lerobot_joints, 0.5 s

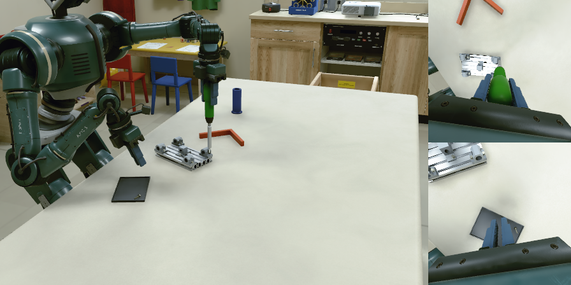R joints 13 23 -15 131 36 -112 156, 384 -172 90, 27 22 -94, 86 -50 14, 10. L joints 97 20 -89 79 96 -95 -60, 512 66 223, -1 0 -100, 87 -50 -1, 36. Torso joints 355. Base. Camera 1052 -1245 682, -34 85 -39, 93 37 -1
{"right_j1.pos": 13.1, "right_j2.pos": 23.3, "right_j3.pos": -15.3, "right_j4.pos": 130.8, "right_j5.pos": 36.4, "right_j6.pos": -111.9, "right_j7.pos": 155.8, "right_grip.pos": 9, "left_j1.pos": 96.5, "left_j2.pos": 19.9, "left_j3.pos": -88.6, "left_j4.pos": 79.4, "left_j5.pos": 95.9, "left_j6.pos": -94.6, "left_j7.pos": -59.8, "left_grip.pos": 33, "t1.pos": 355.4, "forward.pos": 0.0, "left.pos": 0.0, "turn_left.pos": 0.0}

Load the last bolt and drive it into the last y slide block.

{"right_j1.pos": 34.3, "right_j2.pos": 39.2, "right_j3.pos": -38.4, "right_j4.pos": 120.4, "right_j5.pos": 50.2, "right_j6.pos": -115.4, "right_j7.pos": 164.7, "right_grip.pos": 9, "left_j1.pos": 96.3, "left_j2.pos": 19.9, "left_j3.pos": -88.7, "left_j4.pos": 79.7, "left_j5.pos": 95.7, "left_j6.pos": -94.4, "left_j7.pos": -59.6, "left_grip.pos": 24, "t1.pos": 355.3, "forward.pos": 0.0, "left.pos": 0.0, "turn_left.pos": 0.0}
